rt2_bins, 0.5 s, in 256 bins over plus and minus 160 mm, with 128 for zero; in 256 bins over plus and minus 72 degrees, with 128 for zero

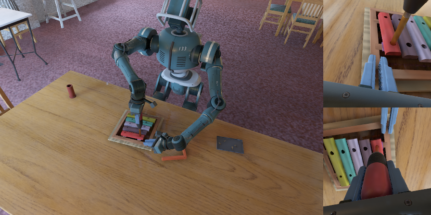R 554 9 939, 0 -1 -100, 97 26 -1, 35. L 579 65 799, 1 -88 -48, -100 0 0, 8. Base. Camera 1203 427 1718, -67 -30 -67, -43 90 3

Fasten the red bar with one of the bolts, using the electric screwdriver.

0 128 128 128 128 128 128 255 128 128 128 128 128 128 235 128 128 128
